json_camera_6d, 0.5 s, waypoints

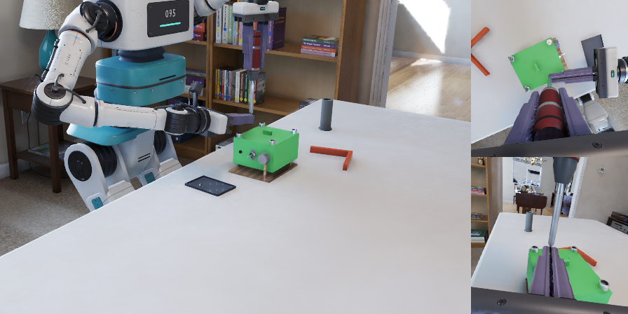R 36 -108 1696, 73 -6 68, 67 27 -69, 2. L 50 -254 1649, -3 94 34, -74 20 -64, 34. Camera 615, 3 -94 -34
{"right": {"position": [0.036, -0.108, 1.696], "rotation": [0.139, -0.961, -0.238, 0.671, 0.268, -0.691], "gripper": 0.002}, "left": {"position": [0.050, -0.254, 1.649], "rotation": [0.670, 0.271, -0.692, -0.742, 0.204, -0.639], "gripper": 0.034}}

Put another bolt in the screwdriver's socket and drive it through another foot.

{"right": {"position": [0.035, -0.108, 1.696], "rotation": [0.141, -0.962, -0.236, 0.671, 0.268, -0.691], "gripper": 0.000}, "left": {"position": [0.049, -0.252, 1.649], "rotation": [0.669, 0.271, -0.692, -0.742, 0.201, -0.639], "gripper": 0.000}}
